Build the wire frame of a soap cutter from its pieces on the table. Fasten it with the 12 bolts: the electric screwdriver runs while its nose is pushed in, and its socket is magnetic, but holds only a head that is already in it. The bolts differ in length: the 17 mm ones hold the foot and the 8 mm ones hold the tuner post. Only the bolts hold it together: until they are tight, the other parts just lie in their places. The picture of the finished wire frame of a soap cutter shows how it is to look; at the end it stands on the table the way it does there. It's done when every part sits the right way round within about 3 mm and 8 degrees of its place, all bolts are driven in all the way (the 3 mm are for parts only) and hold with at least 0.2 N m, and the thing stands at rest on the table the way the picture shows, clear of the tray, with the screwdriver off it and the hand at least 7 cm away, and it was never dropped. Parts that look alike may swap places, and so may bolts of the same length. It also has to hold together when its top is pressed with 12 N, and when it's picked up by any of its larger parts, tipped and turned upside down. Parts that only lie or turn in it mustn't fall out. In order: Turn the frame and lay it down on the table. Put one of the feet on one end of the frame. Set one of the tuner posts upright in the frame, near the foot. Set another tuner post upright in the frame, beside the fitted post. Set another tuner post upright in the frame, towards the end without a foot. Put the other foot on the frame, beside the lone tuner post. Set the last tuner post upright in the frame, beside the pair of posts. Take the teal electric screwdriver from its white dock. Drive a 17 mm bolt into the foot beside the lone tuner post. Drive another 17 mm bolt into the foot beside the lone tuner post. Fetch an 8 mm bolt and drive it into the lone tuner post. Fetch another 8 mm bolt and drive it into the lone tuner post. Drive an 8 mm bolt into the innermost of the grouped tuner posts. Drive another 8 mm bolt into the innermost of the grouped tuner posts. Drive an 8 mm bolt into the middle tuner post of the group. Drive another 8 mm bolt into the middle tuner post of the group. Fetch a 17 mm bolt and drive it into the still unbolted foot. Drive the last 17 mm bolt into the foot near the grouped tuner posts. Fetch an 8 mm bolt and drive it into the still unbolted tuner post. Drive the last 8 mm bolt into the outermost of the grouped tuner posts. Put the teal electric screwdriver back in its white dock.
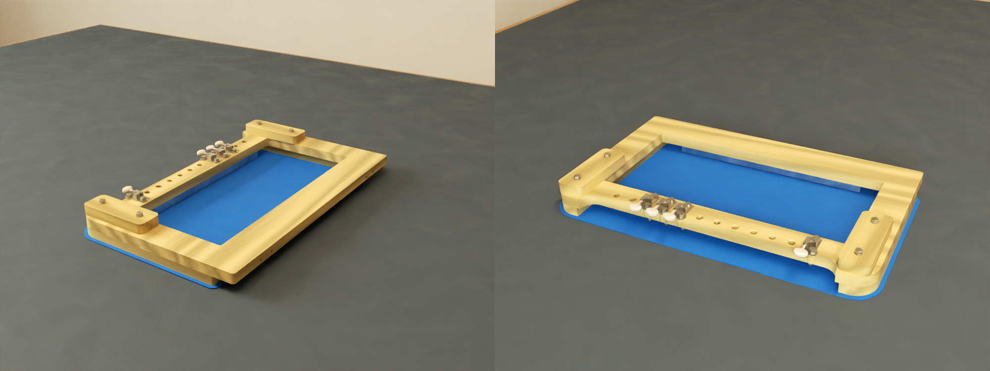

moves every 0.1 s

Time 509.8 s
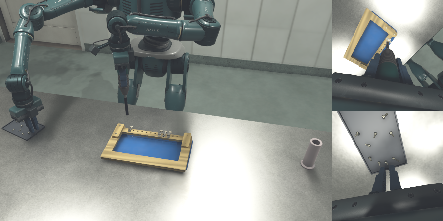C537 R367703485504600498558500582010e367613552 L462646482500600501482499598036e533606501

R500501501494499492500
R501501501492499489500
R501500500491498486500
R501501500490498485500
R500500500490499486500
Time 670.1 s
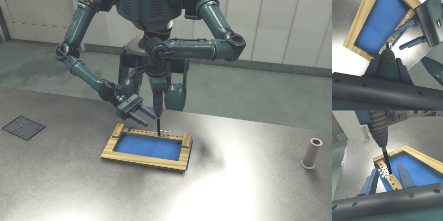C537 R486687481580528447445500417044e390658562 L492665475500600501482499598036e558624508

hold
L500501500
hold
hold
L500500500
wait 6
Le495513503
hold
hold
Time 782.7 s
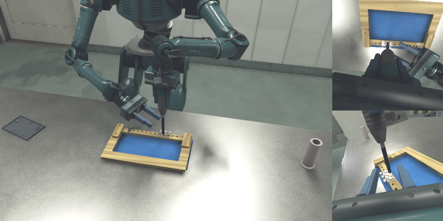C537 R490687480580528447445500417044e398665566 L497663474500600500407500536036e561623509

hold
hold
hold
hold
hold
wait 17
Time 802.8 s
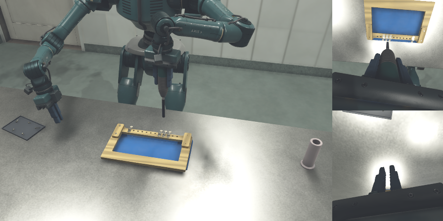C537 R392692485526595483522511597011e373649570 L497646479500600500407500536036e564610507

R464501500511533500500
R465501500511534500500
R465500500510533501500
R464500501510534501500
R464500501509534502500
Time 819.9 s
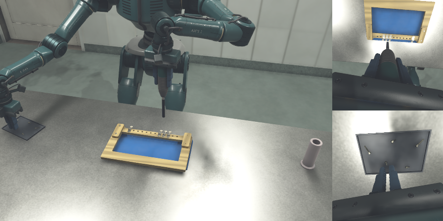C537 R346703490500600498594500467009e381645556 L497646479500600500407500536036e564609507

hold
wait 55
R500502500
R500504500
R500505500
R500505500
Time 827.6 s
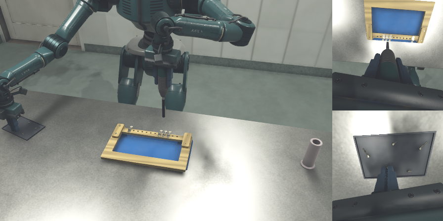C537 R346707491500600499594500467003e382646556 L497646479500600500407500536036e564609507

hold
hold
hold
hold
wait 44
R500496501
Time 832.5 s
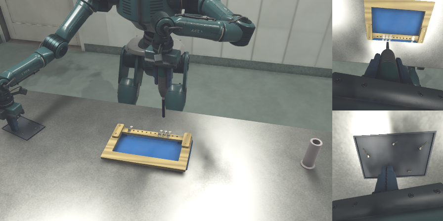C537 R346707491500600499594500467002e382646556 L497646479500600500407500536036e564609507

R500488501
R503478500499497499500
R509471500498492498500e492501508
R517477500497485497500e490503512
R525490499496478495500
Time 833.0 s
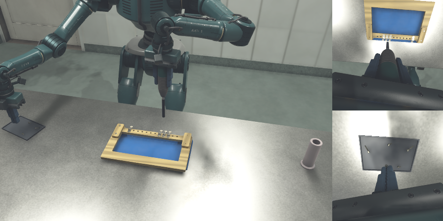C537 R350696491502600496598497478002e379648560 L497646479500600500407500536036e564609507

R533498498494471494500
R537499498492468494500
R538499498491466494500
R538499498490466494500
R538499498489467495500
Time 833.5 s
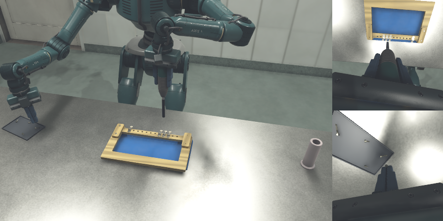C537 R371695489519597486589489544002e380654567 L497646479500600500407500536036e564609507

R538498498488467496500
R538498498486468497500
R538499498485468498500
R538499498484468498500
R538498498483468499500e507510509
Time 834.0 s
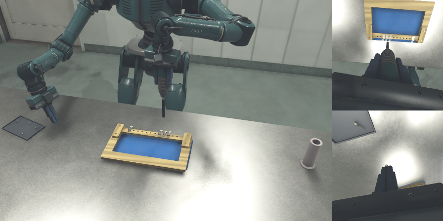C537 R392694487535591477546505588002e381659573 L497646479500600500407500536036e564609507

R539498498482469500500
R538498498482470500500
R538498498481470501500
R538498497479471502500
R538498497478472502500
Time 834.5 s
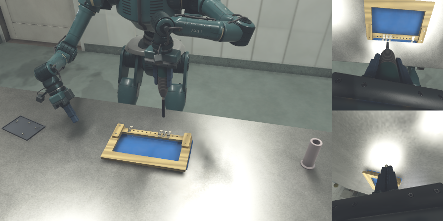C537 R413693486548582469493539592002e385663577 L497646479500600500407500536036e564609507

R537498498478472502500
R537498498477473504500
R537498498476474504500
R538498498475475505500e511508505
R538498498474476505500
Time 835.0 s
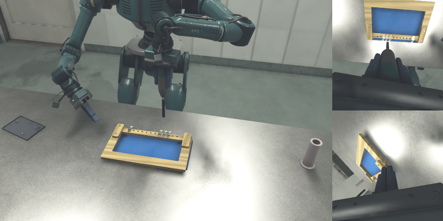C537 R434692485560570462451570552002e389667580 L497646479500600500407500536036e564609507

R538497498473477506500
R538497499473477506500
R538497499472478507500
R537498499472480507500
R537497499471481507500
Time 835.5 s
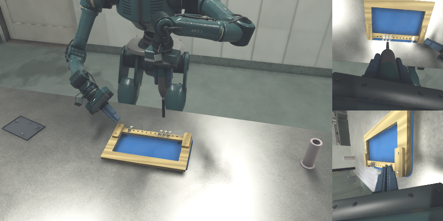C537 R455690485570556455433574489002e393670581 L497646479500600500407500536036e564609507

R537497499471481508500
R536498499470483508500
R537497499469484508500
R537498500469485509500
R536498499468487510500
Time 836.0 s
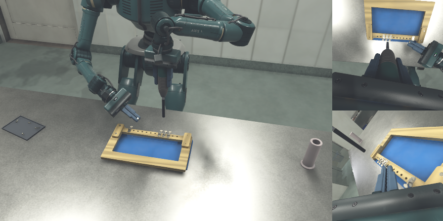C537 R476689485577540450436540434002e399672580 L497646479500600500407500536036e564609507

R535497499469488509500e515504497
R532497499472490509500
R532498494478493507500 L500500500
R533498488485495504500 L500501499e501496500
R528499486492497502500 L500503499
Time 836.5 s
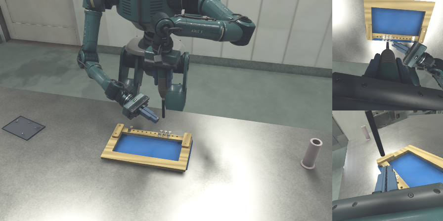C537 R494688482580528447445502417002e409673576 L497646478500600500407500536036e564609507

R520499489 L500502499e502494500
R511500494499500501500e511497493 L500501500
hold
R500499500
hold
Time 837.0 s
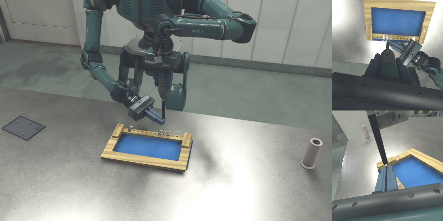C537 R498688480580528447445499417002e414672572 L498647478500600500407500536036e565607507

hold
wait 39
L500500500
hold
L500502500
L500502500
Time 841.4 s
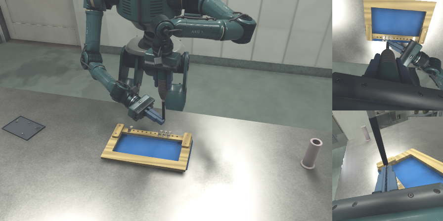C537 R498687480580528447445500417002e413672572 L497648478500600500407500536036e565607507

L500502500
L499501500
hold
L500500501
hold
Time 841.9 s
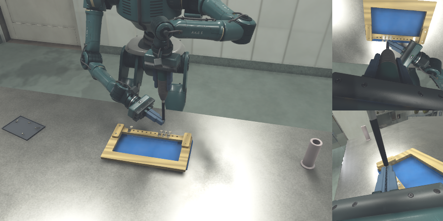C537 R498688480580528447445500417002e413672572 L497649478500600500407500536036e565607507

hold
hold
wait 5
Le494523500
hold
hold
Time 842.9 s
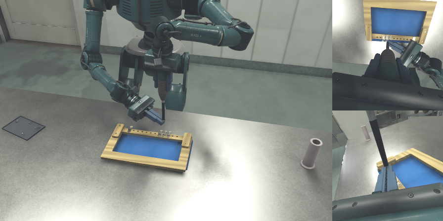C537 R498688480580528447445500417002e413672572 L497649478500600500407500536036e563613507

hold
hold
L500500500
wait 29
L500500500500501500500
L500500500500506500500
L500500500500511500500
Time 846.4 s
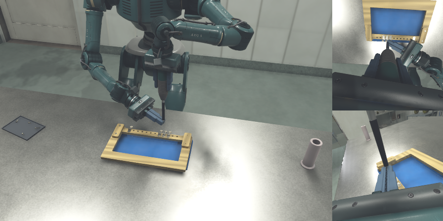C537 R498688480580528447445500417002e413672572 L497649478500600500408500538036e564613507

L500500500500515500500
L500499500500518500500
L500500501500519500500
L500500501500518500500
L500500500500518500500
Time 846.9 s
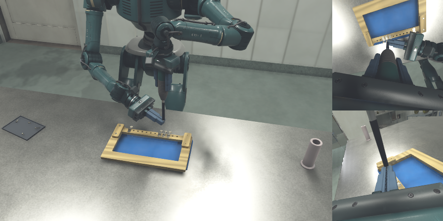C537 R498688480580528447445500417002e413672572 L497649478500600500423499564036e564613507

L500499500500518500500
L499499500500518500500
L499499500500518500500
L500500500500519500500
L500500500500519500500
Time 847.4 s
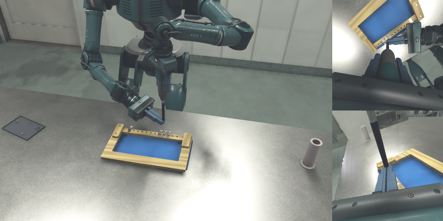C537 R498687480580528447445500417001e413672572 L497649478500600501453499588036e563613507

L500500501500518500500
L500500501499517500500
L500500500500515500500
L500500500500510500500
L500500500500505500500
